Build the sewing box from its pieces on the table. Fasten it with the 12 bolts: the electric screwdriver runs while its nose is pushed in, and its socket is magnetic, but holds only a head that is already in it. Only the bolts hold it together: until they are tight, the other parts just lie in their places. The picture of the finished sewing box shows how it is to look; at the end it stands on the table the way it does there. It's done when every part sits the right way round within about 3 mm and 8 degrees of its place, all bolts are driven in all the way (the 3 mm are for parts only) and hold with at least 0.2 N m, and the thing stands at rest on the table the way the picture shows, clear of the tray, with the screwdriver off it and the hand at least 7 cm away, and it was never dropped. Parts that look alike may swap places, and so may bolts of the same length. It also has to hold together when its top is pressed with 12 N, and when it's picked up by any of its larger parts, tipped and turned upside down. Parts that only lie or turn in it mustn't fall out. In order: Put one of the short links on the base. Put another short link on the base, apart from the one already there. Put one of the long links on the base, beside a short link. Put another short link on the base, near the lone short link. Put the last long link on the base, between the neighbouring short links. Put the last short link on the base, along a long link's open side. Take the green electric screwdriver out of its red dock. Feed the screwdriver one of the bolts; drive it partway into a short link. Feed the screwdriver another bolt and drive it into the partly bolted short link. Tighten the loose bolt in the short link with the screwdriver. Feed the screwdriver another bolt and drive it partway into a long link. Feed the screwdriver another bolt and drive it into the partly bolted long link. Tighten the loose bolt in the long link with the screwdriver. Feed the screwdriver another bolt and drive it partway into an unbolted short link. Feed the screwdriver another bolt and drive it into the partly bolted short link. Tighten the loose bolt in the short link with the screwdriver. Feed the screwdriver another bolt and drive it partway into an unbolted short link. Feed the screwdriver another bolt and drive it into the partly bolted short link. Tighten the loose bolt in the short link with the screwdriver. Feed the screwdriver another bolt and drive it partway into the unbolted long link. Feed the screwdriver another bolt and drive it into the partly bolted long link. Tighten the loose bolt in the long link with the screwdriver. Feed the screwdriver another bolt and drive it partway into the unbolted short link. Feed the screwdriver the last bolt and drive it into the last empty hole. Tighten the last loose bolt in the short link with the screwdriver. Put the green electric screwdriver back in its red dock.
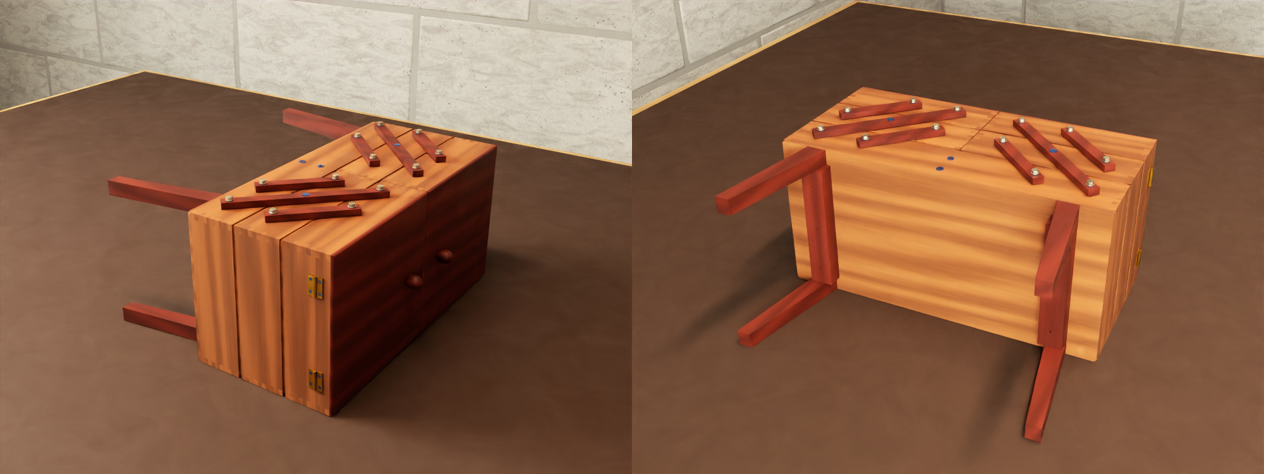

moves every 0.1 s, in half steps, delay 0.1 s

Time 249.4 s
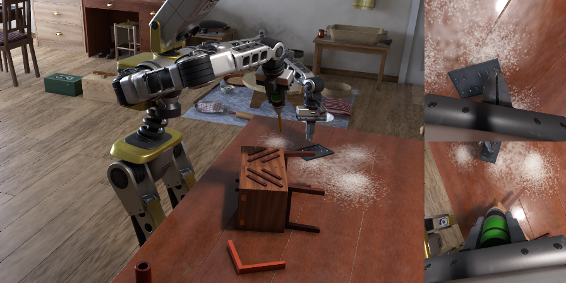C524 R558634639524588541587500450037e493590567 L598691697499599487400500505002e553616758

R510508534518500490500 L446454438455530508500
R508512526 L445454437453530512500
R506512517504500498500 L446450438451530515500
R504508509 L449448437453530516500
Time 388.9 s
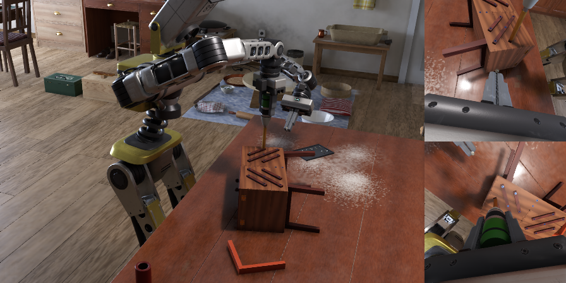C524 R550645642500600500559500419037e502582589 L572670666462566435413499550002e552621759

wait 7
R500508500
R500502500
R500496500502498501500
R500498500500492500500
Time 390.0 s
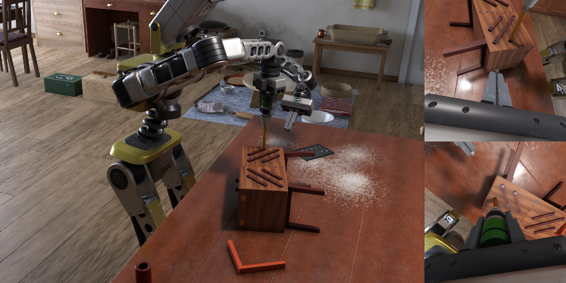C524 R550644642499600500559500419037e501582589 L572670666462566435413499550002e552621759

R500498500500488500500
R500490500500490500500
R500482500
R500482500
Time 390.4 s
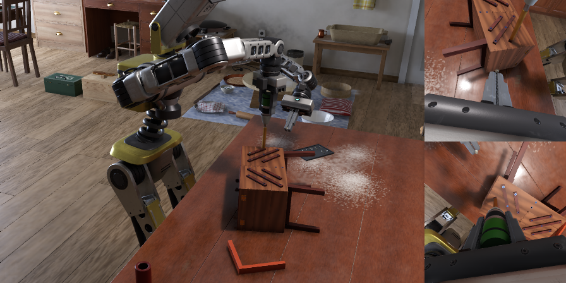C524 R550642642499600500564500423037e501582589 L572670666462566435413499550002e552621759

hold
hold
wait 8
R500496500
R500490500
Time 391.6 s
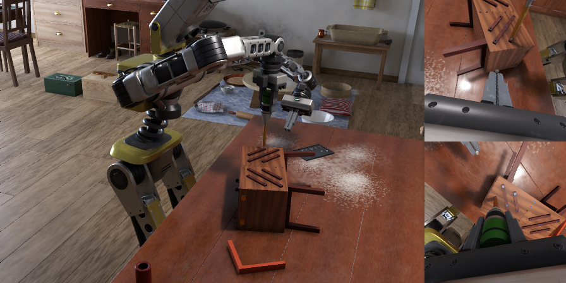C524 R550641642499600500564500423037e501581589 L572670666462566435413499550002e552621759

R502482501503500499500
R503474502506496494500
R506470501511492490500
R508474502517488487500
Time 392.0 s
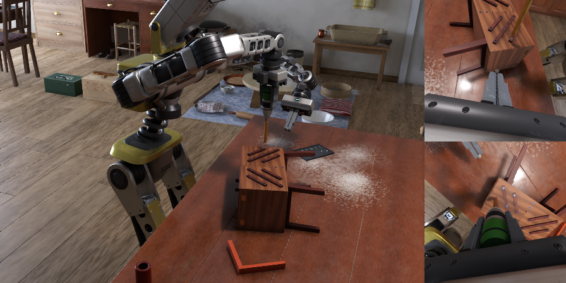C524 R551637642503600504566501425037e500580587 L572670666462566435413499550002e552621759

R512480503522484483500
R514488504524484479500e481510454
R516490505525484478500
R514494504524482479500
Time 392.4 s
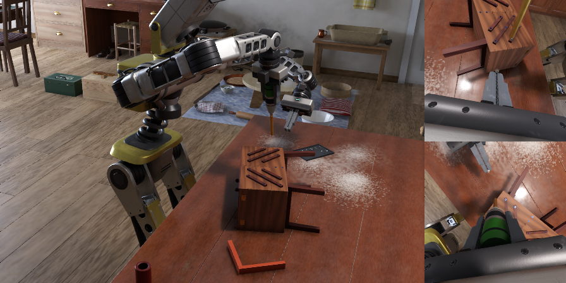C524 R554634643516596522575503434037e496582577 L572670666462566435413499550002e552621759

R517496503524482479500
R518496501524484479500
R520498502524484479500
R520502505522484483500
